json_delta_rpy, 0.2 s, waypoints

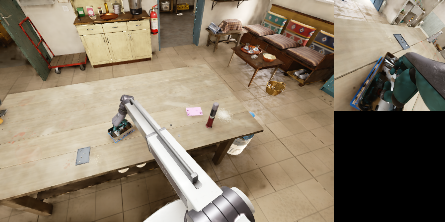R 723 285 39, 3 -5 -100, -43 90 -6, 7, tips 18 30 104, 18 67 106, 6 36 87, -9 31 78, -18 32 70. Base. Camera 31 150 904, 65 -19 -73, -27 -96 0

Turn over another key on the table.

{"arm": {"position": {"x": 6.8, "y": 19.0, "z": 22.6}, "rotation": {"roll": 0.0, "pitch": 0.1, "yaw": 0.0}, "grip": 0.10, "thumb": {"thumb_x": -0.1, "thumb_y": -2.3, "thumb_z": 0.0}, "index": {"index_x": -0.1, "index_y": 0.5, "index_z": -0.8}, "middle": {"middle_x": -0.1, "middle_y": 0.0, "middle_z": 0.1}, "ring": {"ring_x": -0.1, "ring_y": -0.2, "ring_z": -0.7}, "little": {"little_x": 0.4, "little_y": 0.4, "little_z": 0.8}}, "base": {"forward": 0.1, "left": -0.2, "turn_left": 0.0}}
